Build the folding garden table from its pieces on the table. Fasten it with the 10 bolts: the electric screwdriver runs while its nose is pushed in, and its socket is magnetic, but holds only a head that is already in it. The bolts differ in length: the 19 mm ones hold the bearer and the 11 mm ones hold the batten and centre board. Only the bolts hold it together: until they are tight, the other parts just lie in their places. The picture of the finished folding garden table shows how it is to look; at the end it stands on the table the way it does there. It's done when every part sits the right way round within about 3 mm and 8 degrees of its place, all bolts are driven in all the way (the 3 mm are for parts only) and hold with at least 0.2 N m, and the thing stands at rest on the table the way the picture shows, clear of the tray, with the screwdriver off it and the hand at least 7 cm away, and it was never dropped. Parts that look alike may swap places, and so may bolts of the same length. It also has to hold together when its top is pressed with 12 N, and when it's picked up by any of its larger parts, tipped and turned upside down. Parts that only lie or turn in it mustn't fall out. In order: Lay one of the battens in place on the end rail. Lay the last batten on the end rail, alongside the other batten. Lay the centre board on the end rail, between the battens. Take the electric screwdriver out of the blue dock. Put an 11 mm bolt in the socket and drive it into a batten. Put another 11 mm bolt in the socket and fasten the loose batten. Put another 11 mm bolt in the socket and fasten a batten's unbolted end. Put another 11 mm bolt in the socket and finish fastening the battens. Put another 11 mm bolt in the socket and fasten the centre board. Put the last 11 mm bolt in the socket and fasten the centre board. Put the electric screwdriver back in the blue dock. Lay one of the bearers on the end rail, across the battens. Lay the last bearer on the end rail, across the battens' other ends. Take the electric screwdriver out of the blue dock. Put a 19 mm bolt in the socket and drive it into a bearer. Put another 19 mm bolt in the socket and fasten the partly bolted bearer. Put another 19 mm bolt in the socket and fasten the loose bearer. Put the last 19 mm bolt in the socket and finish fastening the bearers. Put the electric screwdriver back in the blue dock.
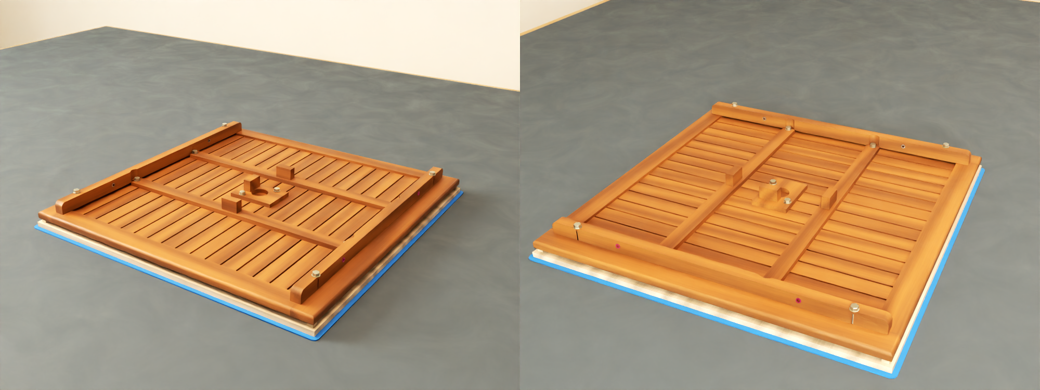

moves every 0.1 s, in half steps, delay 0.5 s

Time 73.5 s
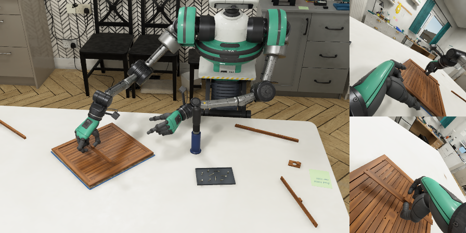C532 R411743577500600504431503427016t517524606i517565608m506544571r490541564l479539558e458702671 L473733604405531501503507600072t515512623i515394624m506456575r490460566l478461560e600717650

Rt500501500
Rt500501501
hold
Rt501500501
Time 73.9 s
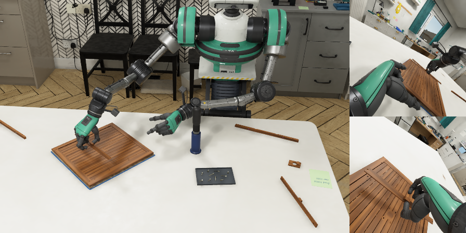C532 R411741576500600504431503427013t517526605i517565608m506544574r490540566l479539559e458701671 L473733604405531501503507600072t515512623i515394624m506456575r490460566l478461560e600717650

R500498500
hold
hold
hold
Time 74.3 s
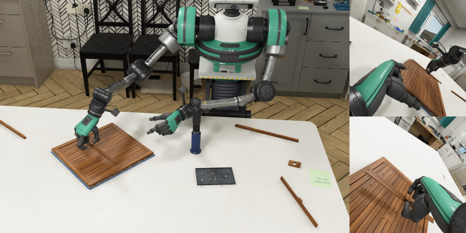C532 R411741577500600504431503427012t517528606i517565608m506543574r490540566l479539559e458701671 L473733604405531501503507600072t515512623i515394624m506456575r490460566l478461560e600717650

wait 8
Rt499499500
hold
hold
hold
hold
hold
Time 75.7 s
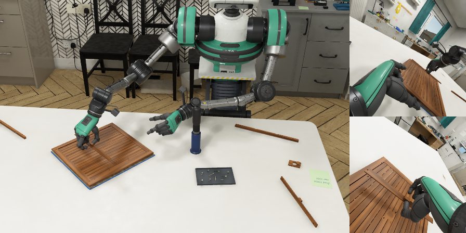C532 R411741576500600504431503427012t518527606i517565608m506543574r490540566l479539559e458701671 L473733604405531501503507600072t515512623i515394624m506456575r490460566l478461560e600717650

Rt501500500
Rt501501500
hold
hold
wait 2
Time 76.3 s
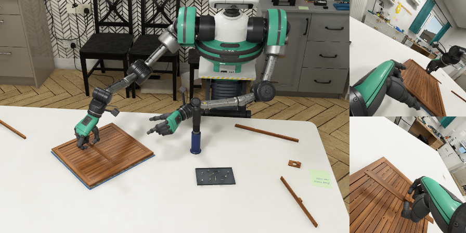C532 R411741576500600504431503427013t517527607i517565608m506543574r490540566l479539559e458701671 L473733604405531501503507600072t515512623i515394624m506456575r490460566l478461560e600717650

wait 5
Rt499499499
hold
hold
hold
hold
Rt500500501
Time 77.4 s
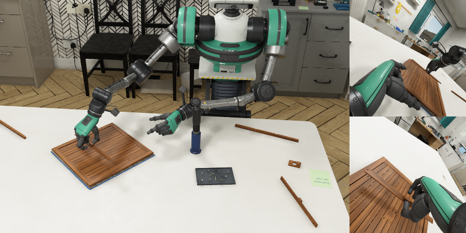C532 R411741576500600504431503427012t518528607i517565608m506543574r490540566l479539559e458701671 L473733604405531501503507600072t515512623i515394624m506456575r490460566l478461560e600717650

hold
hold
Rt501501500
hold
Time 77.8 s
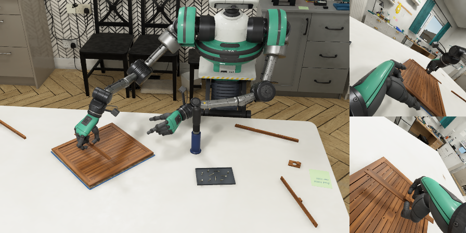C532 R411741576500600504431503427012t517527606i517565608m506543574r490540566l479539559e458701671 L473733604405531501503507600072t515512623i515394624m506456575r490460566l478461560e600717650

hold
hold
hold
hold
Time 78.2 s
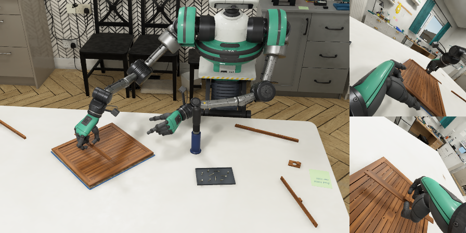C532 R411741576500600504431503427012t517527607i517565608m506543574r490540566l479539559e458701671 L473733604405531501503507600072t515512623i515394624m506456575r490460566l478461560e600717650

Rt500499500
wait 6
Rt499500500
hold
hold
hold
hold
hold
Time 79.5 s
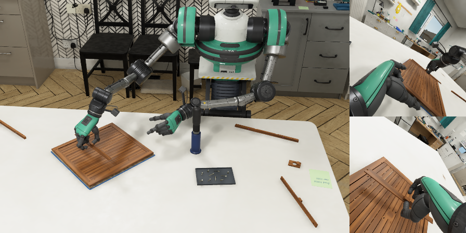C532 R411741576500600504431503427012t518527606i517565608m506543574r490540566l479539559e458701671 L473733604405531501503507600072t515512623i515394624m506456575r490460566l478461560e600717650

hold
Rt501500500
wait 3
Rt500501500
hold
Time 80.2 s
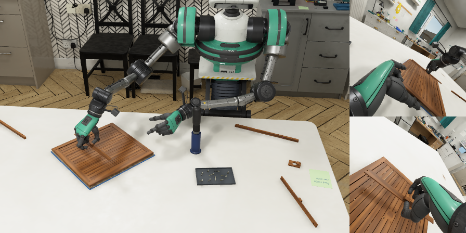C532 R411741576500600504431503427012t517527606i517565608m506543574r490540566l479539559e458701671 L473733604405531501503507600072t515512623i515394624m506456575r490460566l478461560e600717650

hold
hold
hold
Rt499500500
hold
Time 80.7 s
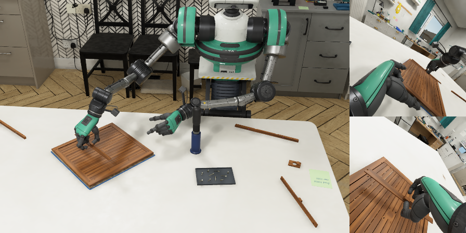C532 R411741576500600504431503427012t518527606i517565608m506543574r490540566l479539559e458701671 L473733604405531501503507600072t515512623i515394624m506456575r490460566l478461560e600717650

Rt500499500
Rt500499499
hold
hold
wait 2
